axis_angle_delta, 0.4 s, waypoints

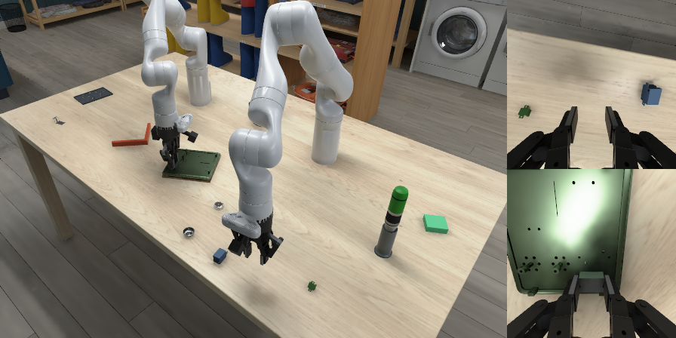R 467 -20 50, 0 0 -100, 86 52 0, 30. L 622 487 94, -1 0 -100, 17 -98 0, 37. Camera 1103 898 831, -60 -52 -61, -66 75 0

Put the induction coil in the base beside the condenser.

right position: 0.0 0.0 -0.5; gripper: 0.0
left position: 0.0 0.0 0.0
